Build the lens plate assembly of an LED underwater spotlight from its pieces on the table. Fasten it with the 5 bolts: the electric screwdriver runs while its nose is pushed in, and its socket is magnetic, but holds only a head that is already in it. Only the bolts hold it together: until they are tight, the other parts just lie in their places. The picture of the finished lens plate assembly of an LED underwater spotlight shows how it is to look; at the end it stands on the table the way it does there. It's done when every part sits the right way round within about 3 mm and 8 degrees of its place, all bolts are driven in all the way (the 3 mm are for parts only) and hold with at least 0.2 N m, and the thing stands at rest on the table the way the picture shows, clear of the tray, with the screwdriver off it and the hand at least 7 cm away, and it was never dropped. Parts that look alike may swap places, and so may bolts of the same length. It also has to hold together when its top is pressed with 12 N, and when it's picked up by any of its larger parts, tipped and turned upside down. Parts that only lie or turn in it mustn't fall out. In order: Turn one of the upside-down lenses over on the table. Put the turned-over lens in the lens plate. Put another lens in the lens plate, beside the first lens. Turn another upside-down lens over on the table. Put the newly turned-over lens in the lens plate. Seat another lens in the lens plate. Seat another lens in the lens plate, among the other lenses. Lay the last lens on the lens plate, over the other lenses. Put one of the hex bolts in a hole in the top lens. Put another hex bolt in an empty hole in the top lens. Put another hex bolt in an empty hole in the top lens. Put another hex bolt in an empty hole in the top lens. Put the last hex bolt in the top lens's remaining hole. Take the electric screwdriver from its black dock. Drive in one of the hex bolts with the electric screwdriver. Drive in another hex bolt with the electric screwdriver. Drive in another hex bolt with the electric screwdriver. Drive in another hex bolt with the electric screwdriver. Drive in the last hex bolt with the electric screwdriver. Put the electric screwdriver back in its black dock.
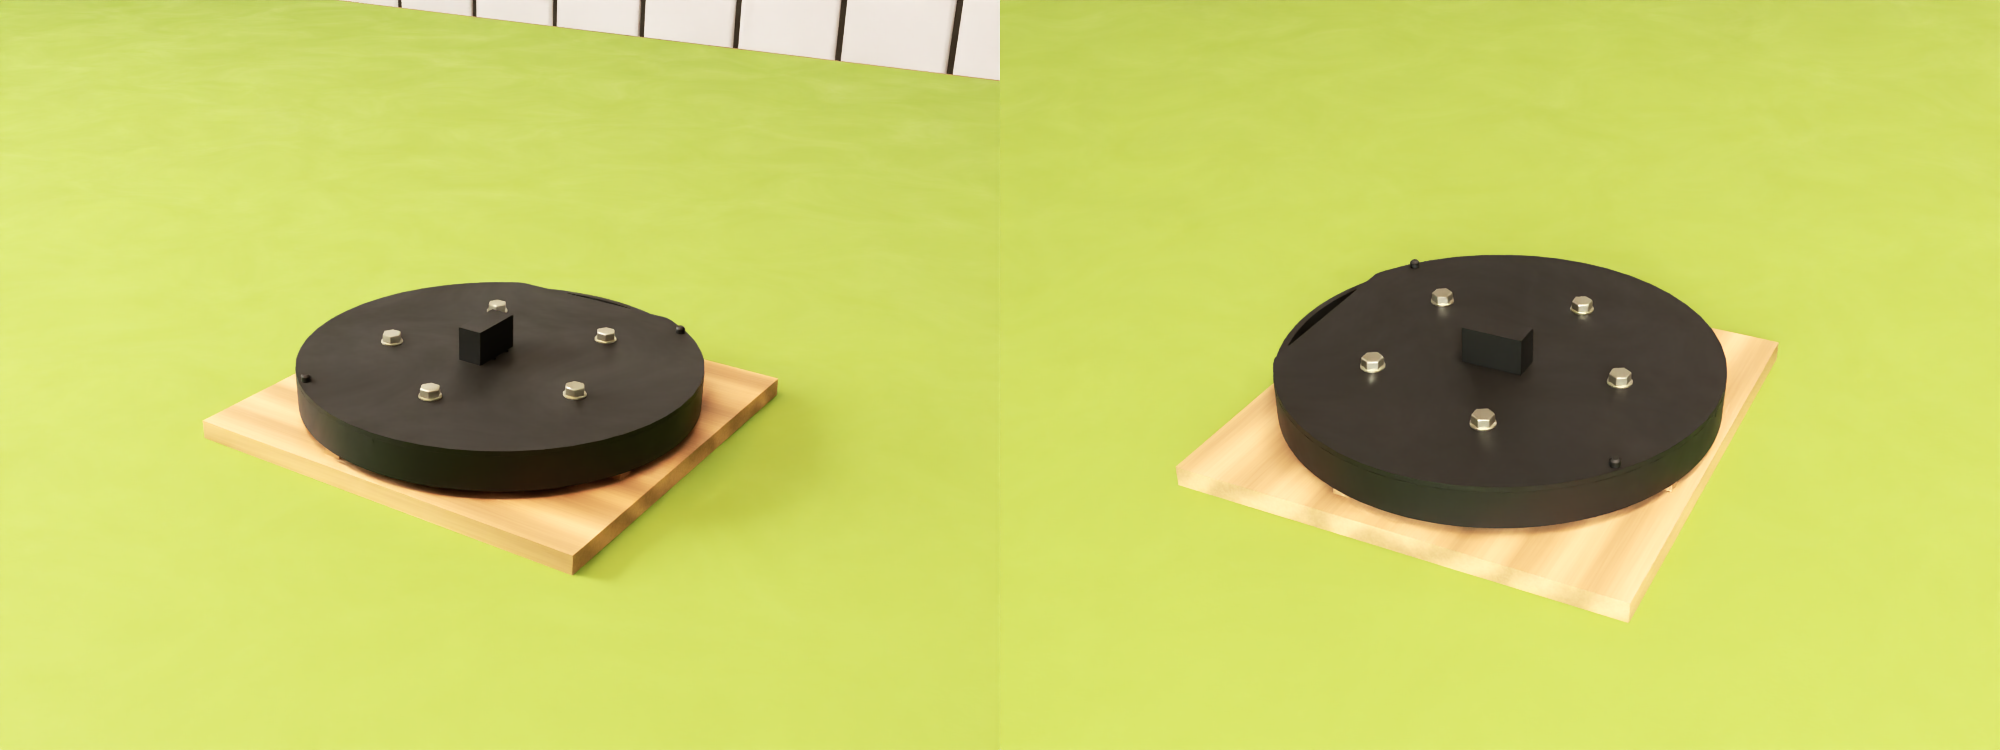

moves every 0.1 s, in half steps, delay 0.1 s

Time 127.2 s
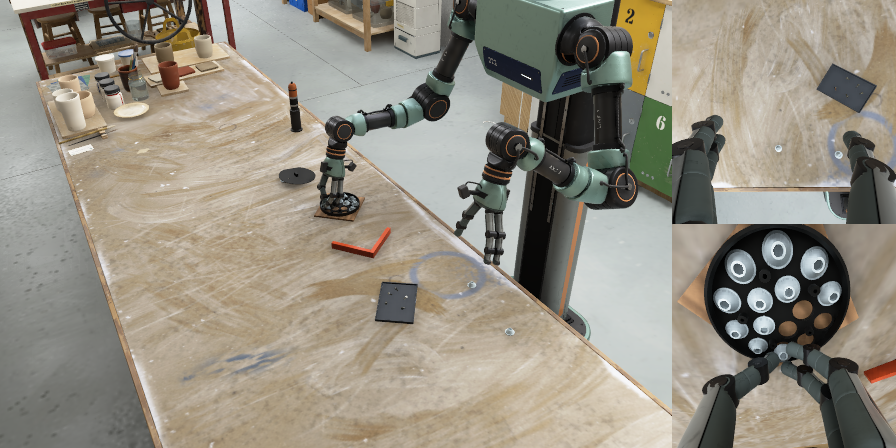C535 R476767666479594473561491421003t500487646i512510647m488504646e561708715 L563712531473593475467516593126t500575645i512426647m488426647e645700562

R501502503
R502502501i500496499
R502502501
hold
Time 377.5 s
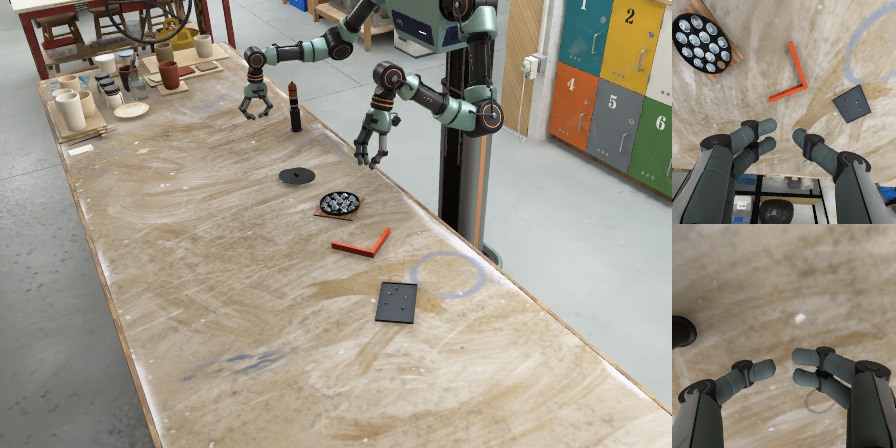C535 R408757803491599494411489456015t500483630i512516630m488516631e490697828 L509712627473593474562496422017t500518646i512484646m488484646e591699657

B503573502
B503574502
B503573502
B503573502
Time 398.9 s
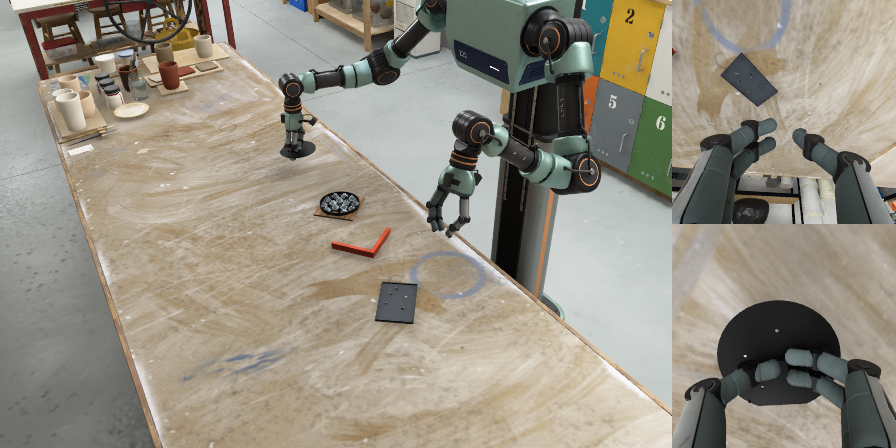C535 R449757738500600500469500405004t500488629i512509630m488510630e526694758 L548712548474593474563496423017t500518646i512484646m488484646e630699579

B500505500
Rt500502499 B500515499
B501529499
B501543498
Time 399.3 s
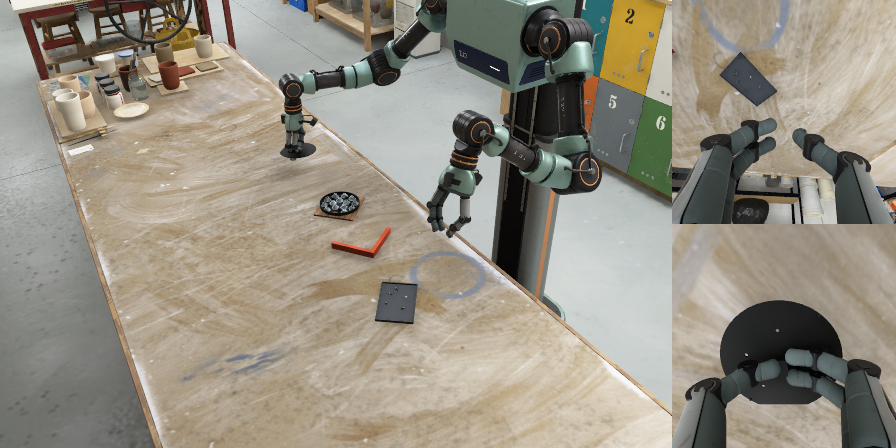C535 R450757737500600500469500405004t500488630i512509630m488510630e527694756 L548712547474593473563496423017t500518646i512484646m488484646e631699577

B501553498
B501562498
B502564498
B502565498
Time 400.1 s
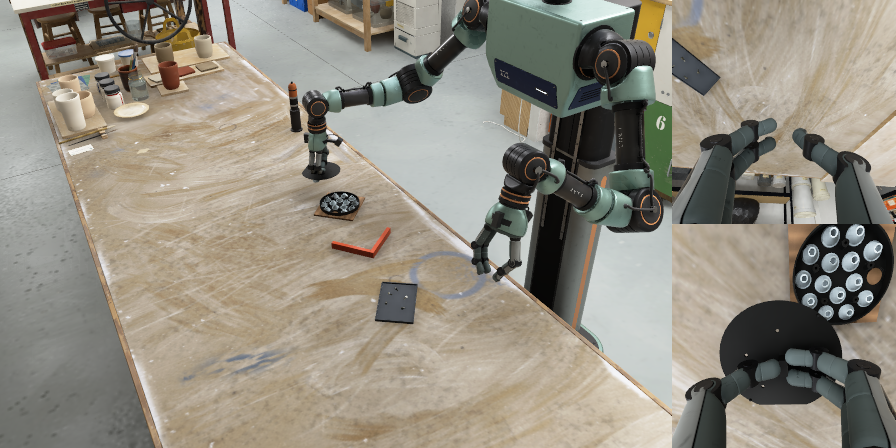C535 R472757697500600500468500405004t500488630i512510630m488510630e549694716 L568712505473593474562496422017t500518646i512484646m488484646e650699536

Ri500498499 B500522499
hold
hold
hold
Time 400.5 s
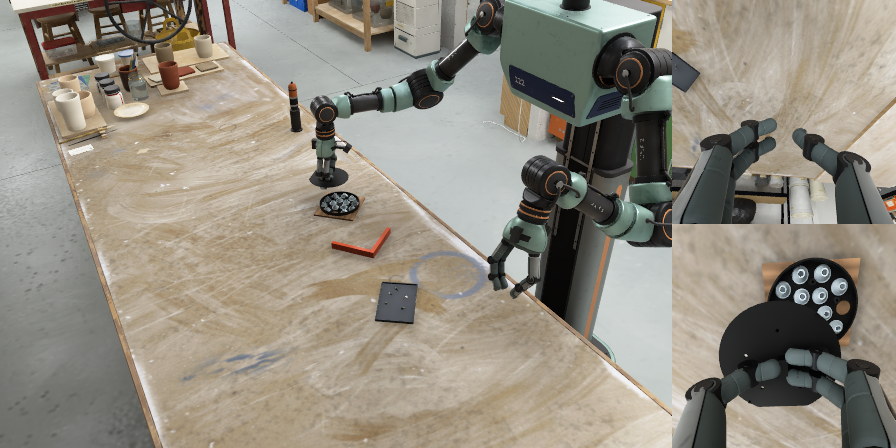C535 R477756687500600500468500405004t500488630i512510631m488510630e554694707 L573713495473593475562497422017t500518646i512484646m488484646e654699527

R501498503
hold
hold
hold
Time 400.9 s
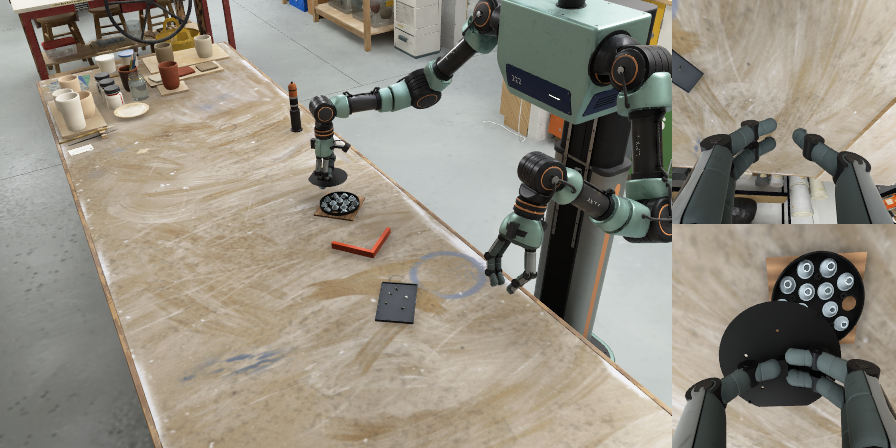C535 R476757689500600500468500405004t500488630i512509631m488510630e554694707 L572712497473593474562496422017t500518646i512484646m488484646e654699527

hold
hold
hold
hold
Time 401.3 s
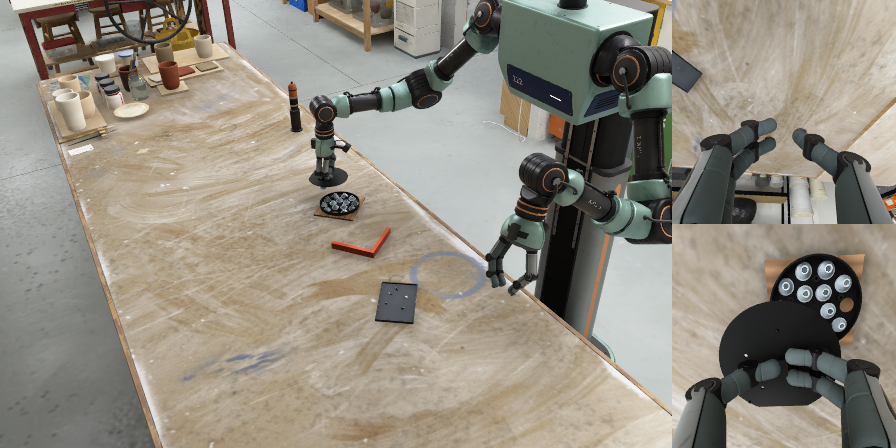C535 R477757688500600500468500405004t500488630i512509631m488510630e554694707 L572712497473593474562496422017t500518646i512484646m488484646e654699527

hold
hold
hold
hold
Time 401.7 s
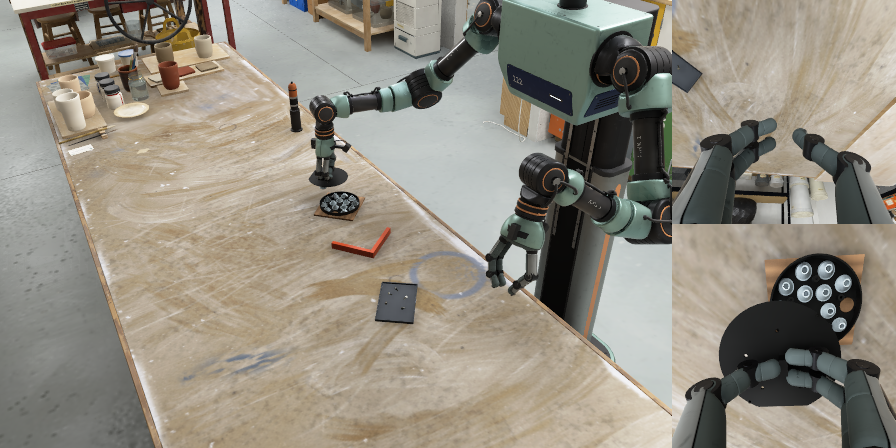C535 R477757688500600500468500405004t500488630i512509631m488510630e554694707 L572712497473593474562496422017t500518646i512484646m488484646e654699527

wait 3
Ri500498498
hold
hold
Ri500498499
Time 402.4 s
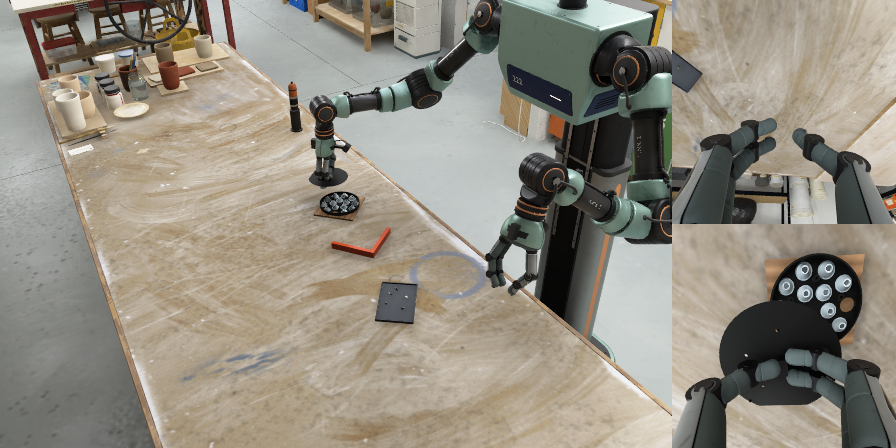C535 R477757688500600500468500405004t500488630i512509630m488510630e554694707 L572712497473593474562496422017t500518646i512484646m488484646e654699527

hold
hold
hold
hold
hold
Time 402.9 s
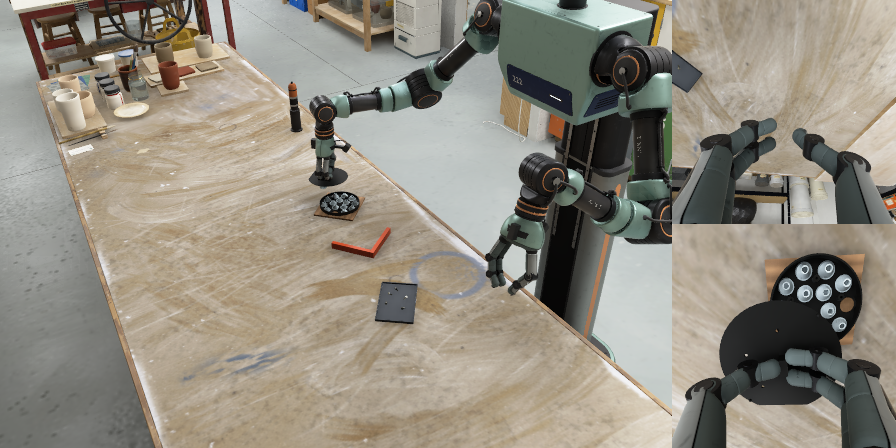C535 R477757688500600500468500405004t500488630i512509630m488510630e554694707 L572712497473593474562496422017t500518646i512484646m488484646e654699527

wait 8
Rt500502498
hold
hold
Rt500502499
hold
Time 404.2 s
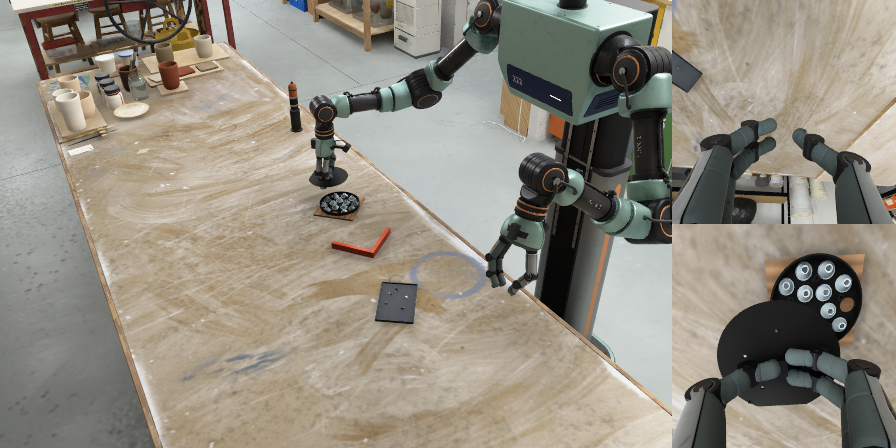C535 R477757688500600500468500405004t500488629i512509630m488510630e554694707 L572712497473593474562496422017t500518646i512484646m488484646e654699527

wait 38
Rm500497498
hold
Rt500502500
Rm500498499
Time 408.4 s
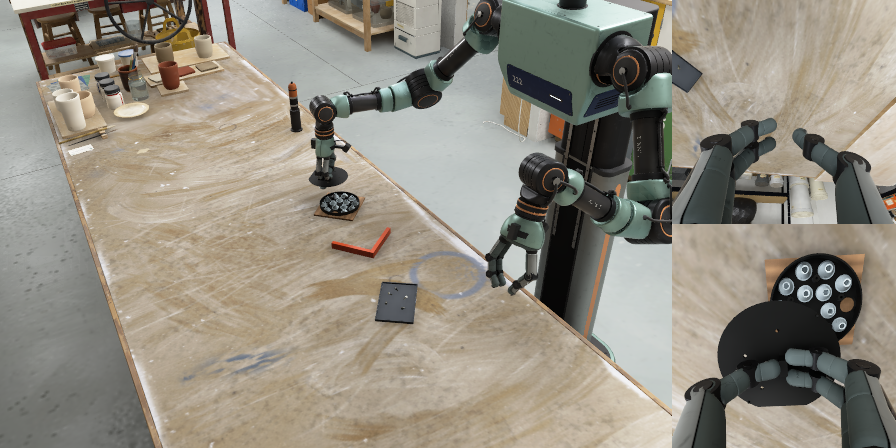C535 R477757688500600500468500405004t500488629i512509630m488509630e554694707 L572712497473593474562496422017t500518646i512484646m488484646e654699527

hold
Rt500502499
hold
hold
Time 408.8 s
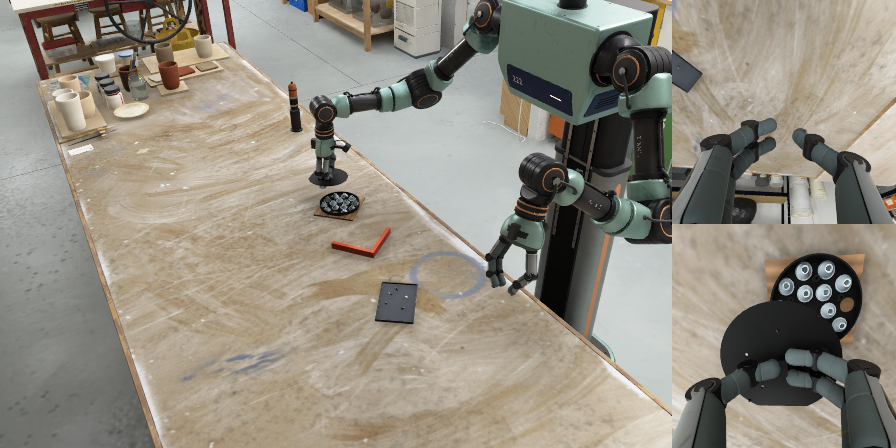C535 R477757688500600500468500405004t500488630i512509630m488509630e554694707 L572712497473593474562496422017t500518646i512484646m488484646e654699527

hold
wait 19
Rt500503498
hold
hold
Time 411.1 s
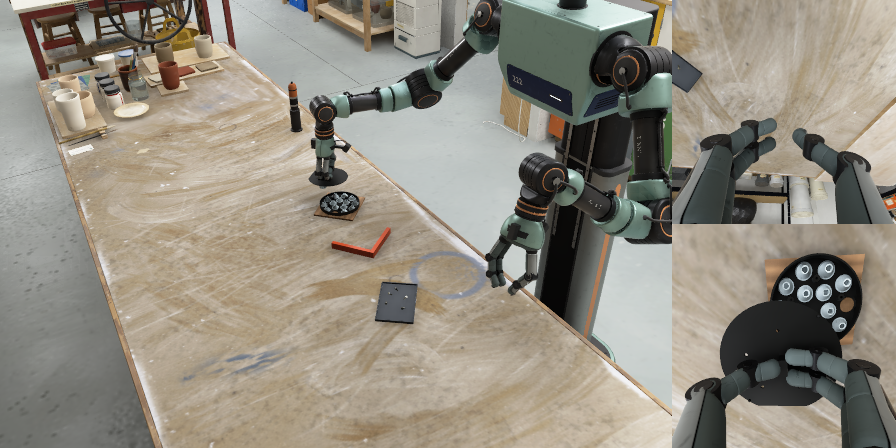C535 R477757688500600500468500405004t500488630i512509630m488509630e554694707 L572712497473593474562496422017t500518646i512484646m488484646e654699527

Rt500502499m500498500
hold
hold
R503500497m500498499
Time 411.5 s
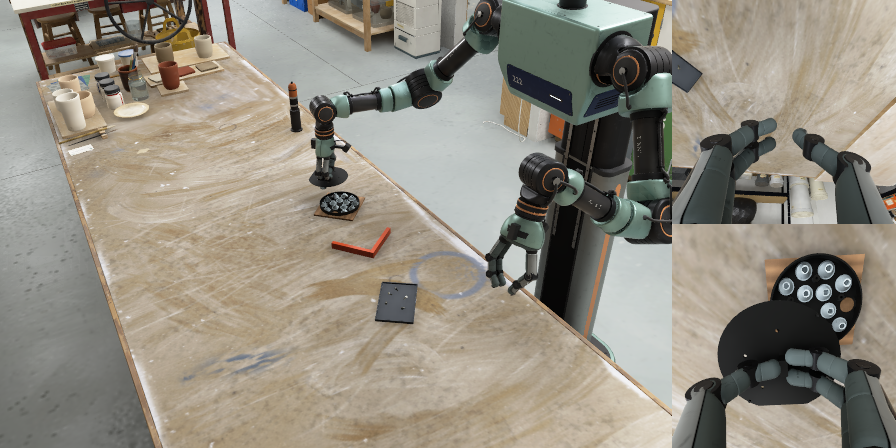C535 R477757688500600500468500405004t500488630i512509630m488510631e554694707 L572712497473593474562496422017t500518646i512484646m488484646e654699527

R508502490
R513508479503500499500
R520512467
R524518453503498499500
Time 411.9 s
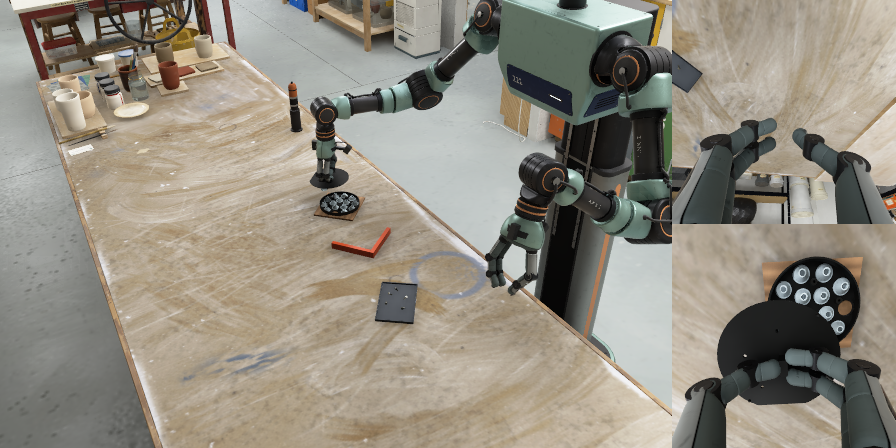C535 R478758687501600501468501405004t500488630i512509630m488510631e555695706 L572712497473593474562496422017t500518646i512484646m488484646e654699527

R528522448503498497500
R527524450503498497500
R525520458503500499500
R518518470503500499500
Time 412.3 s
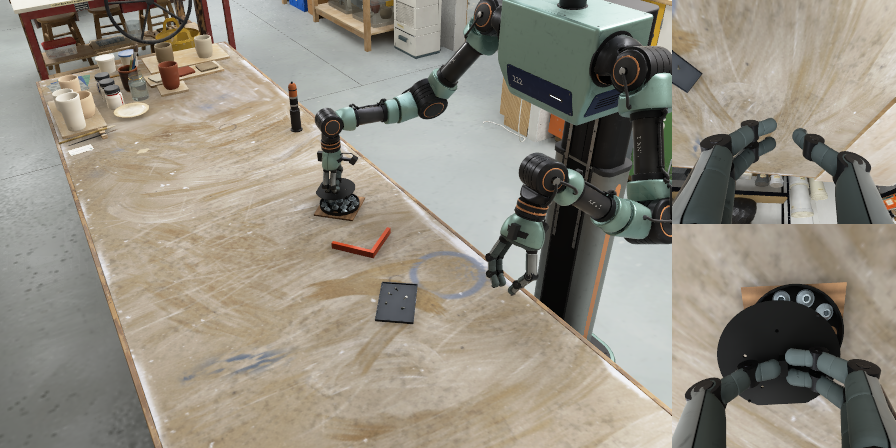C535 R483762676502600503469503405004t500488630i512509630m488510631e557699699 L572712497473593474562496422017t500518646i512484646m488484646e654699527

R512516483
R504510493
R502506501
hold
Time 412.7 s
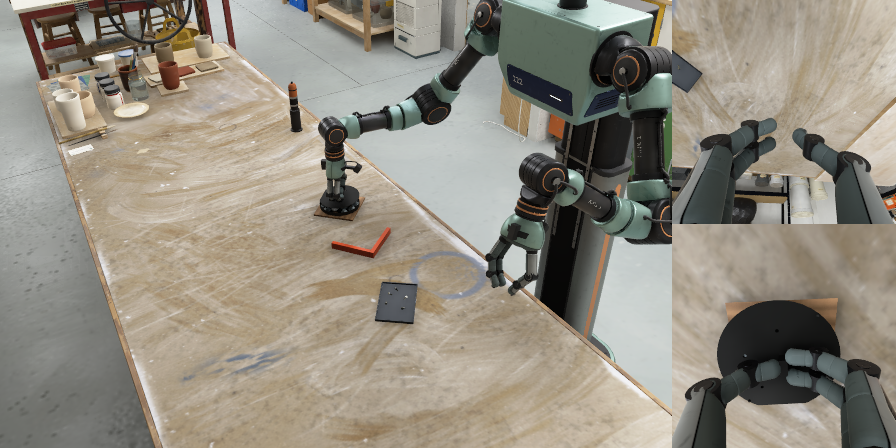C535 R485766672503600504469505405004t500488630i512509630m488510631e559701695 L572712497473593474562496422017t500518646i512484646m488484646e654699527

Rm500498498
hold
hold
hold
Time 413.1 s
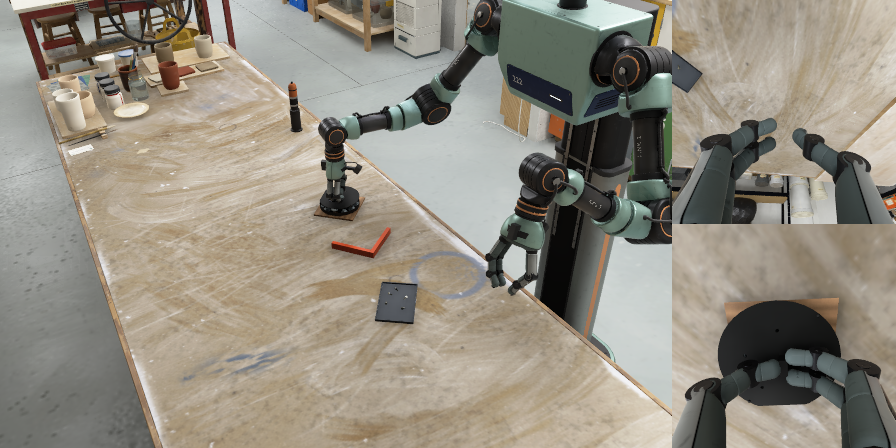C535 R485766672503600504469505405004t500488630i512509630m488509630e559701695 L572712497473593474562496422017t500518646i512484646m488484646e654699527

hold
hold
hold
hold
hold
hold
hold
hold
Rm500498499
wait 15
R502500501499500502500
R503500503495502503500
R503502503494504504500
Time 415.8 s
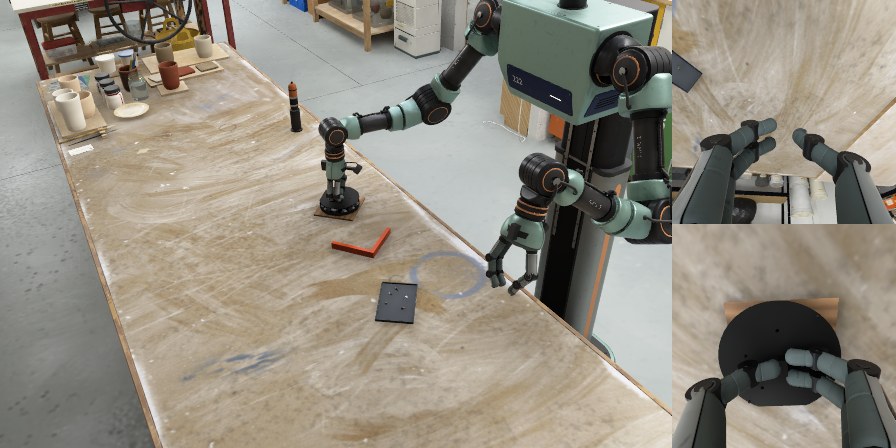C535 R485767672502600503469504405004t500488630i512509630m488509630e559701695 L572712497473593474562496422017t500518646i512484646m488484646e654699527

R501504503
R502508501
R503508499
R503506499
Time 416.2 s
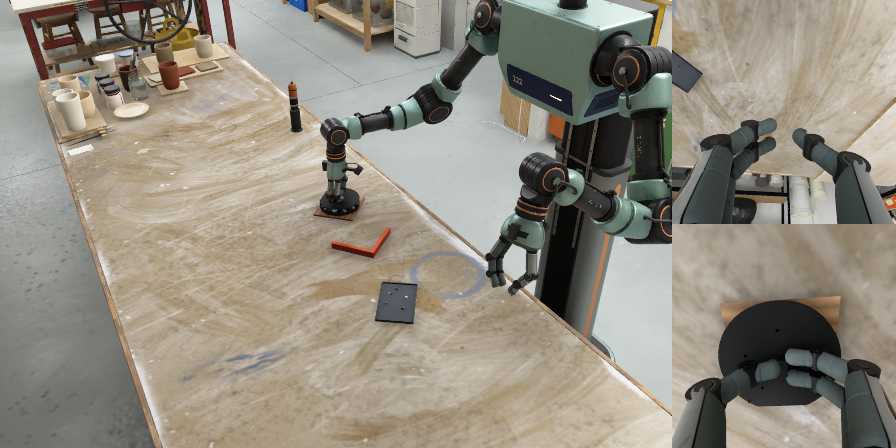C535 R485768673501600501467501406004t500488630i512509630m488509630e560702696 L572712497473593474562496422017t500518646i512484646m488484646e654699527

R502506501
R502506501
R502506501
hold
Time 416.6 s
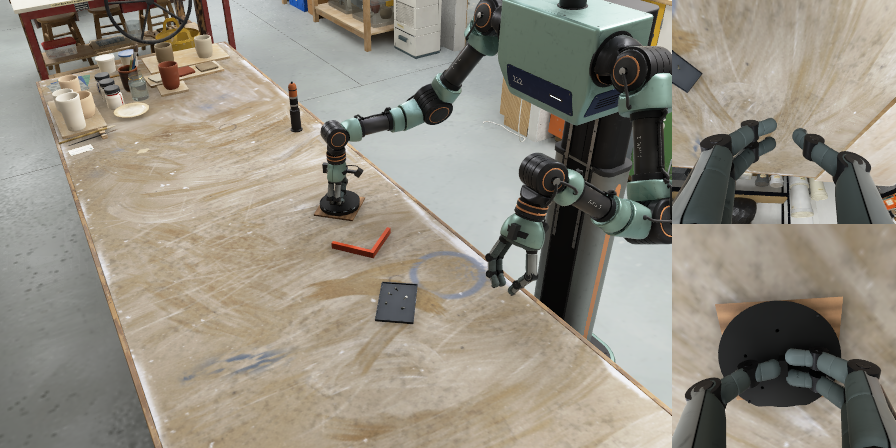C535 R485770672501600501467501406004t500488630i512509630m488509630e560702696 L572712497473593474562496422017t500518646i512484646m488484646e654699527

R501500498
hold
R498500499
R500500500
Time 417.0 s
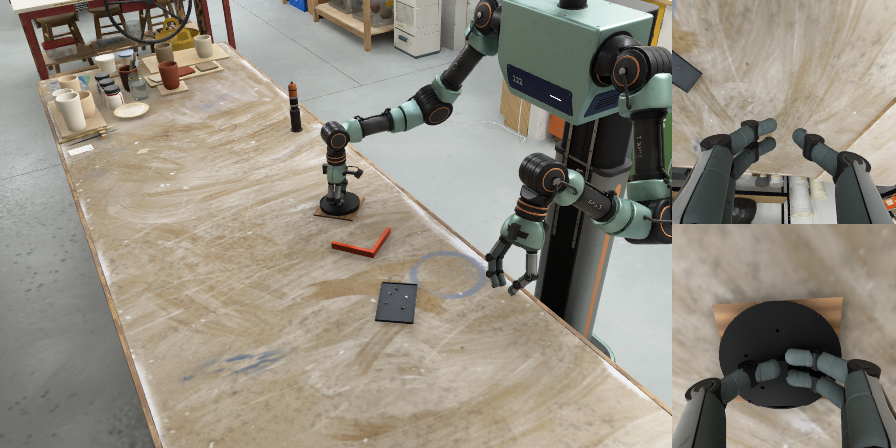C535 R485770672501600501467501406004t500488630i512509630m488509630e560702695 L572712497473593474562496422017t500518646i512484646m488484646e654699527

R504498499
R506498502
hold
R501498503t500502499
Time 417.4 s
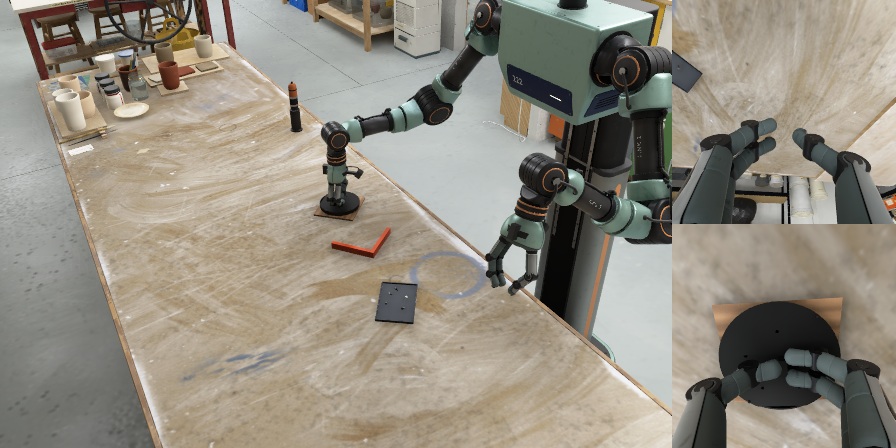C535 R485770672501600501467501405002t500489629i512509630m488509630e560702695 L572712497473593474562496422017t500518646i512484646m488484646e654699527

R500498500
hold
R502498501
Rm500498500
R501500503
hold
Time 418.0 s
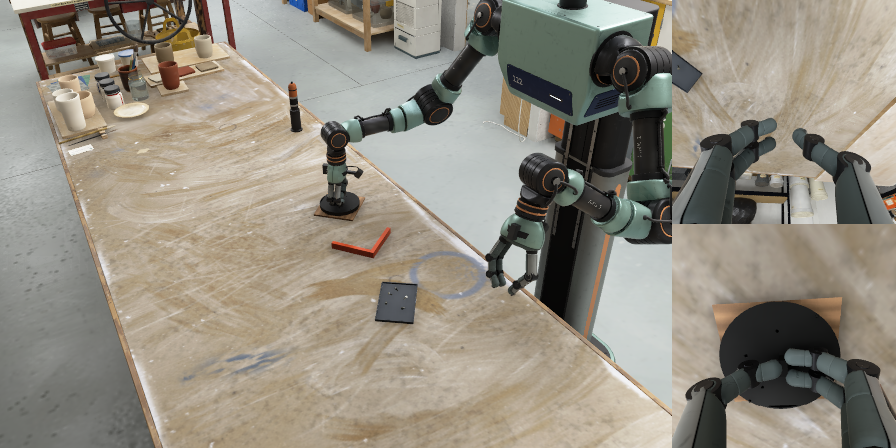C535 R485770672501600501467501405003t500489629i512509630m488509630e560702695 L572712497473593474562496422017t500518646i512484646m488484646e654699527

hold
hold
hold
R502500501
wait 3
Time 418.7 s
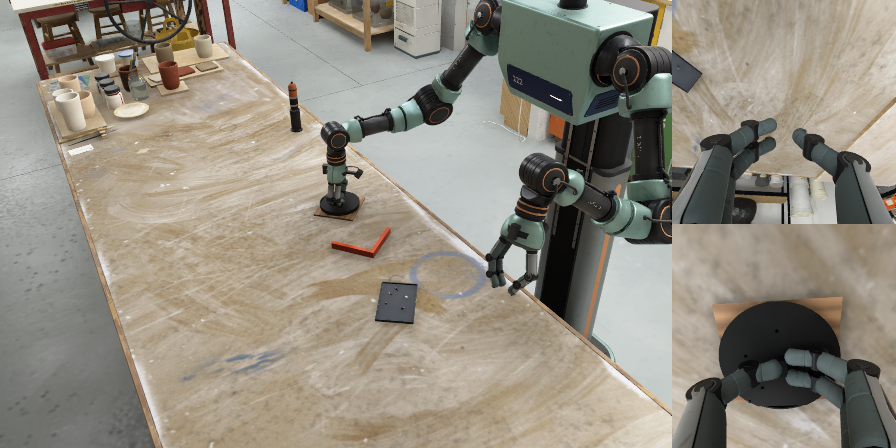C535 R485771672501600501467501406002t500489629i512509630m488509631e560702695 L572712497473593474562496422017t500518646i512484646m488484646e654699527

hold
hold
hold
hold
hold
hold
hold
Ri500498500
hold
hold
hold
hold
hold
Ri500498499
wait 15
Rm500499500
R501498503t500501500i500499500
R501496503t500499500i500501500m500501500
Rt500498500i500502500m500502500
Rt500495500i500506500m500505500
Rt500495500i500506500m500506500
Rt500496500i500505500
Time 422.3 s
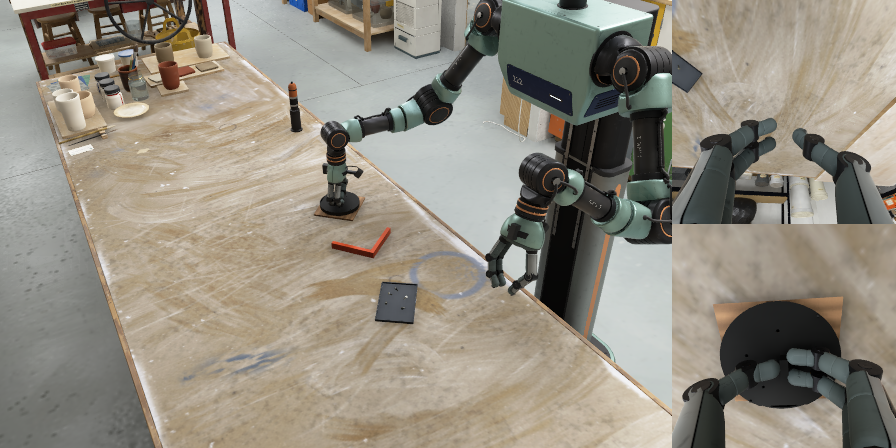C535 R485770672501600501467501406009t500486629i512512631m488512631e560702695 L572712497473593474562496422017t500518646i512484646m488484646e654699527

Rm500503500
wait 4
R500496500
R500492500
R502486501
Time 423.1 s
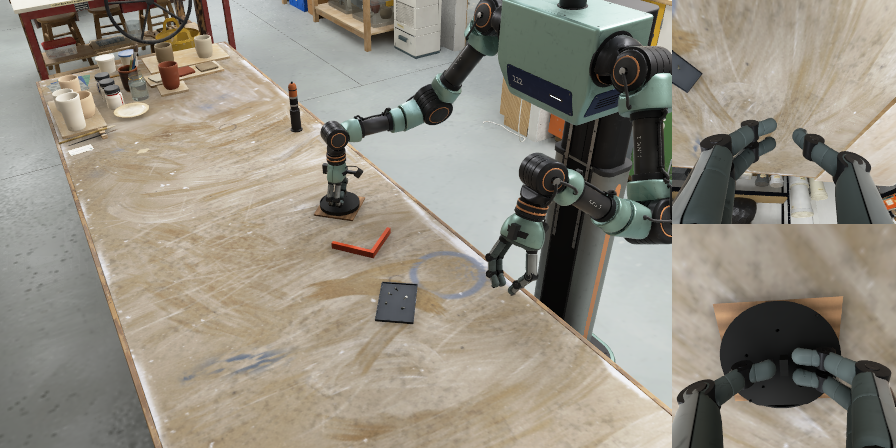C535 R485770672501600501467501406015t500483629i512516631m488516631e560702695 L572712497473593474562496422017t500518646i512484646m488484646e654699527

R502482501
R502480501
R503480499
R503486499
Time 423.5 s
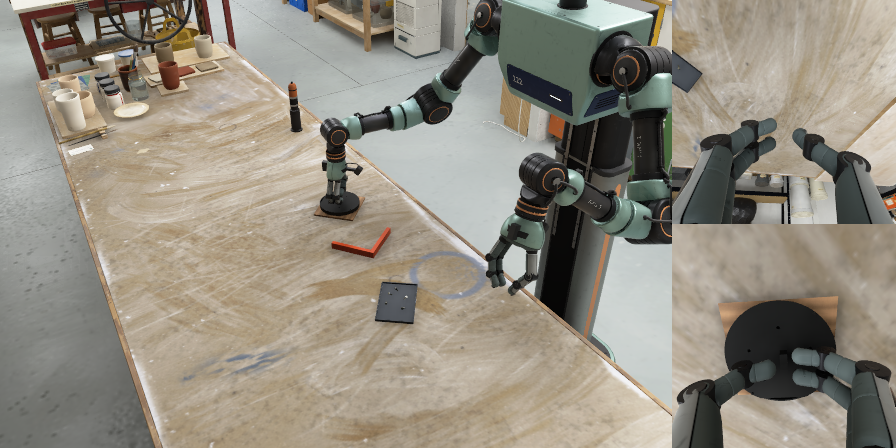C535 R485767672501600501467501406015t500483629i512516631m488516631e560702696 L572712497473593474562496422017t500518646i512484646m488484646e654699527

R504492501
hold
R502498501
hold
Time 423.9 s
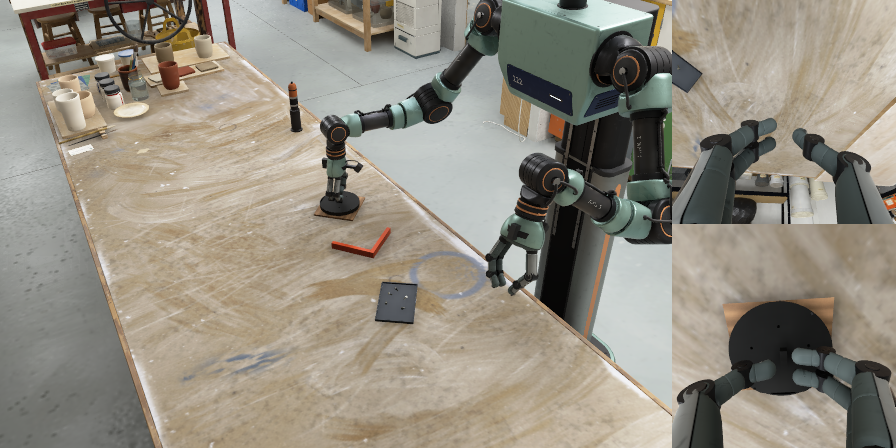C535 R485765672501600501467501406015t500483629i512516631m488516631e560701697 L572712497473593474562496422017t500518646i512484646m488484646e654699527

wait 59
R502496501t500501501m500499500
R502488501t500503499i500498499m500498499
R502474501t500505498i500496498m500496498
R503456499t500505497i500496498m500496498
